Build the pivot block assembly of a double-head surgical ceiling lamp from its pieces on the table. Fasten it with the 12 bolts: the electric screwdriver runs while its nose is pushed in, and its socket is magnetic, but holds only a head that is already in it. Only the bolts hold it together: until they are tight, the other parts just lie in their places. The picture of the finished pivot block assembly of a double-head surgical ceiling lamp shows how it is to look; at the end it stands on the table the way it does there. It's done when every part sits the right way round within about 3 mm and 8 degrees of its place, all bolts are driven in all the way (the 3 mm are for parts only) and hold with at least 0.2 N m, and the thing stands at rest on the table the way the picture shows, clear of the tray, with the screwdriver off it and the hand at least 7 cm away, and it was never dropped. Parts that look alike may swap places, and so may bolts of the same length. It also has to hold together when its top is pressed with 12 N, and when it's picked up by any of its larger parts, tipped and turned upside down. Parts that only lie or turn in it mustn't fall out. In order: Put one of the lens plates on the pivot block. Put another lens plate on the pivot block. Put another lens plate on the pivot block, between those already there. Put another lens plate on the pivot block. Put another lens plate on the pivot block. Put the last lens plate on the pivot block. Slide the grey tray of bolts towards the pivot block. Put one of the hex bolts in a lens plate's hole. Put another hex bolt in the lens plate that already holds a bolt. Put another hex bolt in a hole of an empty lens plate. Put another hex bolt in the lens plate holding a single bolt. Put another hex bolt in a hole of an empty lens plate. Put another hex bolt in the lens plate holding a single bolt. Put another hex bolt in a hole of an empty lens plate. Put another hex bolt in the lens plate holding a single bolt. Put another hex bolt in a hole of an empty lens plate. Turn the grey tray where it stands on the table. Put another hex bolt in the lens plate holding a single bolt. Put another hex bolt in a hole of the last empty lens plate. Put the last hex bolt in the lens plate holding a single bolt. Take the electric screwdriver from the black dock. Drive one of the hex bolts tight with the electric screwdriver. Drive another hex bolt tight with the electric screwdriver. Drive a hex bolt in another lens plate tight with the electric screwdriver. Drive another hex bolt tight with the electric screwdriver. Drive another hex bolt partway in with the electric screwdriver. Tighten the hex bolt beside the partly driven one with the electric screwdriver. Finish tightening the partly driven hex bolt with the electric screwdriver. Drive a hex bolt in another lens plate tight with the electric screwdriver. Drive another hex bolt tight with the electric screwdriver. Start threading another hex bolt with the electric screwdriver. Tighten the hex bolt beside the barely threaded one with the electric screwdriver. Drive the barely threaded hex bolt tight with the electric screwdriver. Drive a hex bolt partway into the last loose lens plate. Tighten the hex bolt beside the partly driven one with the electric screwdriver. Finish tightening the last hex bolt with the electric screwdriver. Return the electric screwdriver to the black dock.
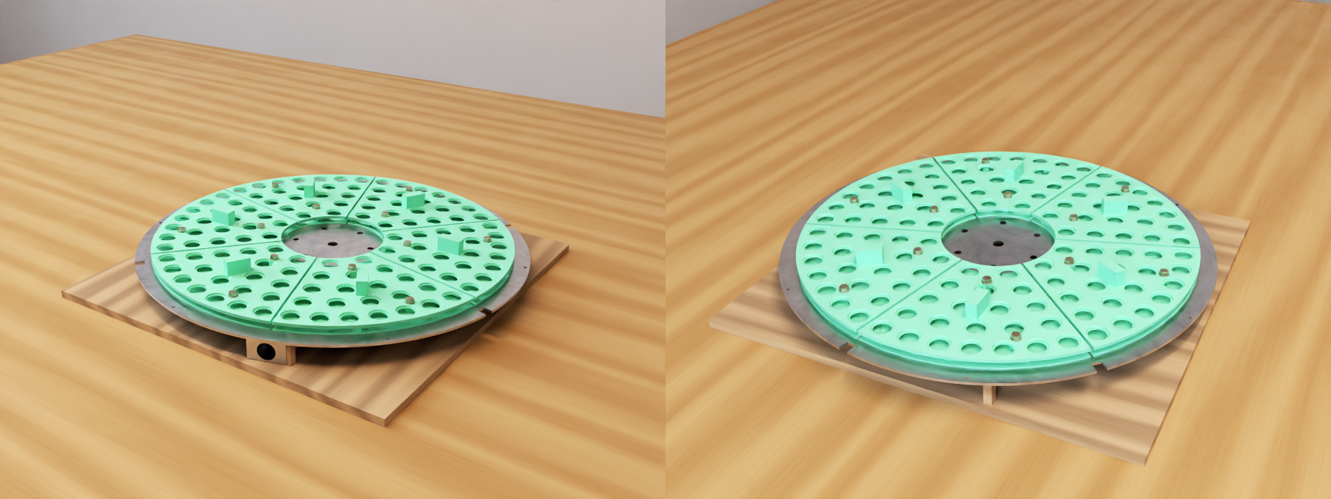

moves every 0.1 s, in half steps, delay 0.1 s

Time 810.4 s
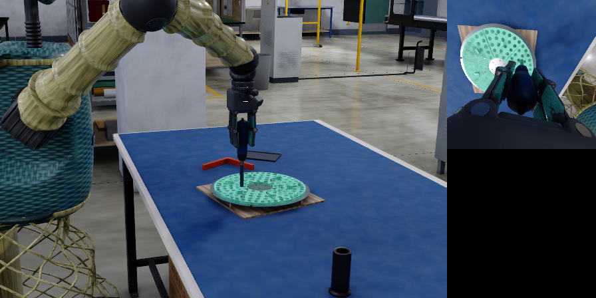C516 R512610660500600502404501472034e460511559

R495510493
R498510499
R500506500
R500504500
hold
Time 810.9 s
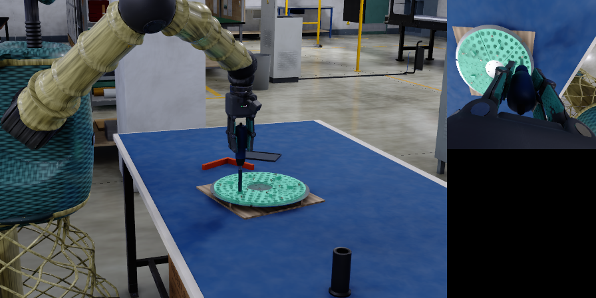C516 R512613658500600501404500472034e460511558

hold
hold
hold
hold
R499498502
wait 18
R502498501499500502500
R505500499500500504500
R510502499499500506500
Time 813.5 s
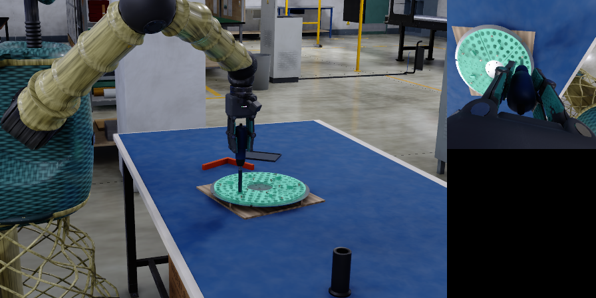C516 R512613659499600501404499472034e461512559

R511502497498500508500e517512507
R513504498495500509500
R514504496495500509500
R513504498496500507500
R507504500
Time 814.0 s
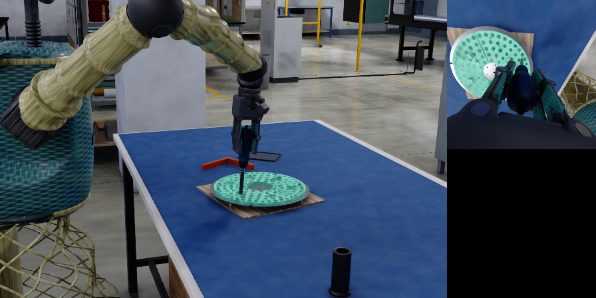C516 R516615658491600498404491472034e465514562

R502504501499500502500
hold
R500500500
R502500501
hold
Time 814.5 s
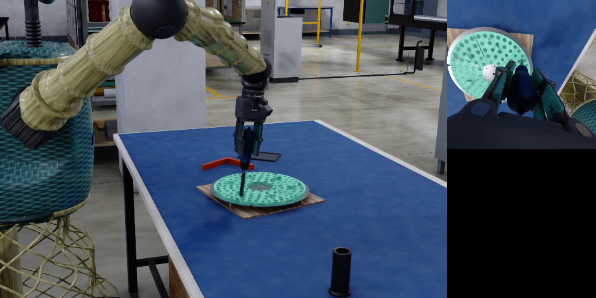C516 R516616658490599498405490472034e466515562

hold
R501496503501500498500
R499498502
R496498500502500497500
R492498498504500493500
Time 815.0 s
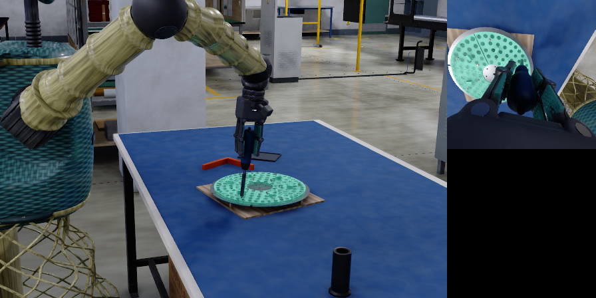C516 R516616658490600498404490472034e466514562

R489498496505500491500
R486498496505500491500
R486498496505500491500
R488498497504500493500
R490498497503500495500
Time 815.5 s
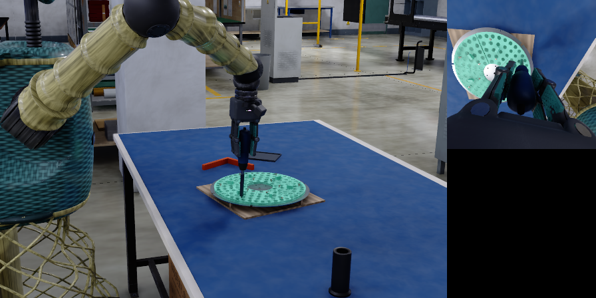C516 R513616656498600501404499472034e461513557

hold
R497498501
hold
hold
hold
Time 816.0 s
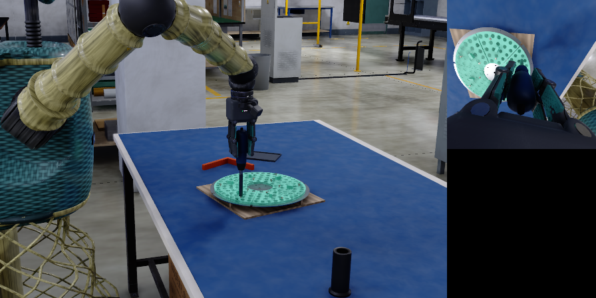C516 R512616656500600502404500472034e460513557

hold
hold
hold
hold
hold
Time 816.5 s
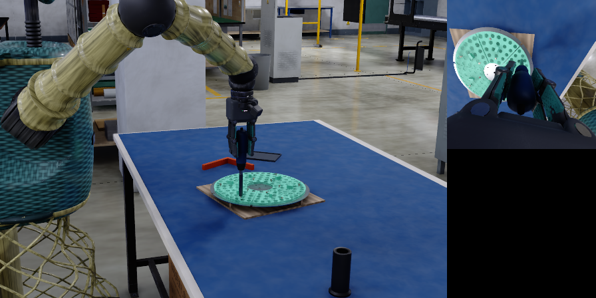C516 R512616656500600502404500472034e460513556

hold
hold
hold
hold
hold
